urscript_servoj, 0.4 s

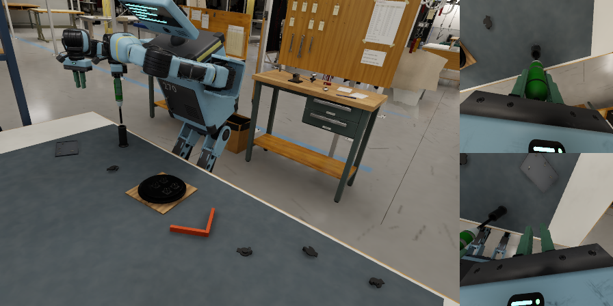R joints 115 58 -71 113 98 -107 27, 448 -292 1046, -1 1 -100, 49 -87 -1, 16. L joints 129 -8 -84 90 104 -94 69, 357 -129 1052, -1 0 -100, -50 -86 0, 33. Torso joints 421. Base. Camera 1107 1060 1466, -73 -50 -47, -61 79 10
servoj([1.9998, 1.0139, -1.2423, 1.9713, 1.7029, -1.8608, 0.4652]) # right
rq_move(218) # right
servoj([2.2440, -0.1365, -1.4683, 1.5647, 1.8074, -1.6376, 1.1967]) # left
rq_move(179) # left
set_torso([0.421])
set_base([0.000, 0.000, 0.0000])

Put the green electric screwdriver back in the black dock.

servoj([2.1894, -0.1298, -1.5143, 1.6003, 1.7544, -1.5950, 1.2129]) # left
rq_move(255) # left
